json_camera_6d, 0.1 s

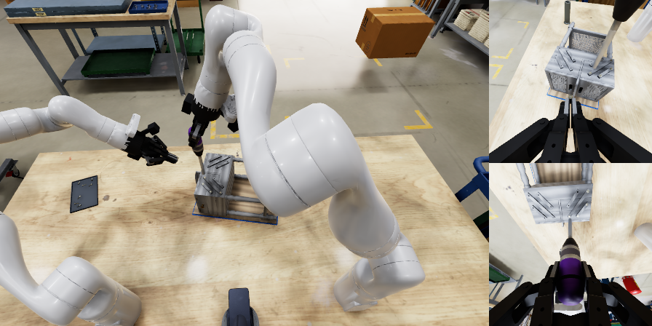R -134 -75 684, -37 53 76, -19 76 -62, 33. L -249 -18 824, 75 38 54, 13 72 -68, 2. Camera 821, 0 -63 -77
{"right": {"position": [-0.134, -0.075, 0.684], "rotation": [0.910, 0.376, 0.178, -0.191, 0.757, -0.625], "gripper": 0.033}, "left": {"position": [-0.249, -0.018, 0.824], "rotation": [0.650, -0.579, -0.491, 0.128, 0.721, -0.681], "gripper": 0.002}}

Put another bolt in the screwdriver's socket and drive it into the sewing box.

{"right": {"position": [-0.134, -0.075, 0.683], "rotation": [0.910, 0.376, 0.178, -0.191, 0.757, -0.625], "gripper": 0.022}, "left": {"position": [-0.232, -0.024, 0.820], "rotation": [0.622, -0.539, -0.568, 0.074, 0.763, -0.642], "gripper": 0.000}}
